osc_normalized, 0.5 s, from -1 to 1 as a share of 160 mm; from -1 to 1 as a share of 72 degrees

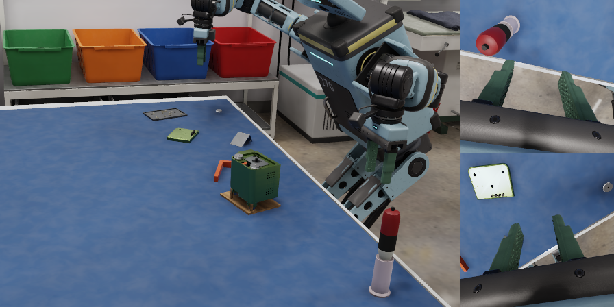R 498 -301 254, 1 -1 -100, -42 -91 0, 39. L 395 764 261, 0 1 -100, 0 -100 -1, 56. Base. Camera 1135 1882 807, -31 -88 -37, -95 31 5

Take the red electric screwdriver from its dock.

[0.000, 0.000, 0.000, 0.000, 0.000, 0.000, 0.30, 0.000, 0.000, 0.000, 0.000, 0.000, 0.000, -0.03, 0.000, 0.402, 0.000]
